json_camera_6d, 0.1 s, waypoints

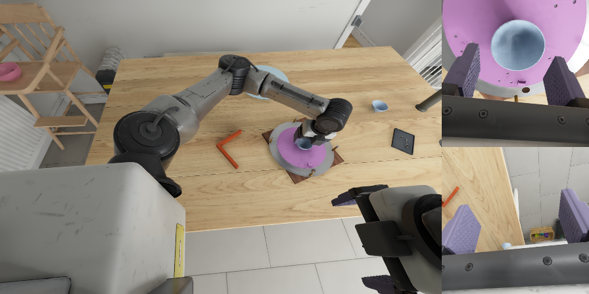R 210 134 250, 0 50 87, 8 87 -50, 94. L 332 -30 646, 5 35 94, 99 12 -10, 76. Base. Camera 628, 0 -50 -87
{"right": {"position": [0.210, 0.134, 0.250], "rotation": [0.997, -0.070, 0.040, 0.081, 0.865, -0.495], "gripper": 0.094}, "left": {"position": [0.332, -0.030, 0.646], "rotation": [0.150, -0.930, 0.336, 0.987, 0.123, -0.100], "gripper": 0.076}, "base": [0.000, 0.000, 0.000]}

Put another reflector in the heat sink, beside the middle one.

{"right": {"position": [0.210, 0.134, 0.250], "rotation": [0.997, -0.070, 0.040, 0.081, 0.865, -0.496], "gripper": 0.094}, "left": {"position": [0.298, -0.015, 0.583], "rotation": [0.708, -0.675, 0.206, 0.695, 0.616, -0.370], "gripper": 0.076}, "base": [0.000, 0.000, 0.000]}
